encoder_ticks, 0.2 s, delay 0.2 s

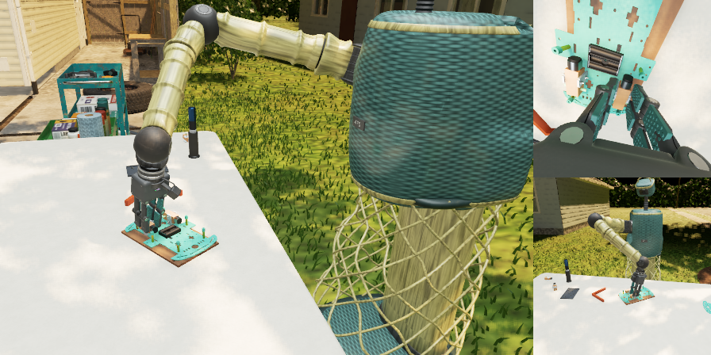R joints 106 20 53 96 -89 -67 130, 773 -50 59, 12 -20 -97, 84 54 -1, 25. Torso joints 631. Base. Camera 777 937 599, -29 -87 -40, -95 31 3
3249,2275,2653,3145,1040,1289,3532,25,631,0,0,2048

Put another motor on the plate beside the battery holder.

3249,2275,2650,3148,1038,1291,3535,14,631,0,0,2048
